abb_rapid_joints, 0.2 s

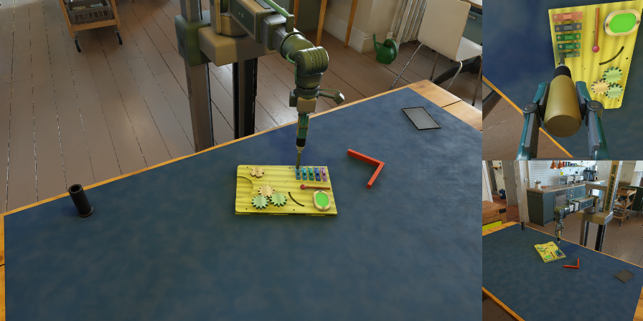R joints 5 90 52 52 0 -90 116, 611 -44 194, -1 1 -100, 86 -51 -1, 34. Torso joints 694. Base. Camera 1320 -602 872, -66 33 -67, 45 90 0
MoveAbsJ [4.6,89.7,52.4,52.4,0.5,-90.2,116.2], vmax, fine, tool0;
g_MoveTo 34.2;
Set_torso [693.5];
Set_base [0.0,0.0,0.0];

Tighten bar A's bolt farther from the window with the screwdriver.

MoveAbsJ [4.6,89.4,52.4,52.4,0.4,-89.9,115.7], vmax, fine, tool0;
g_MoveTo 24.5;
Set_base [0.0,0.2,0.0];
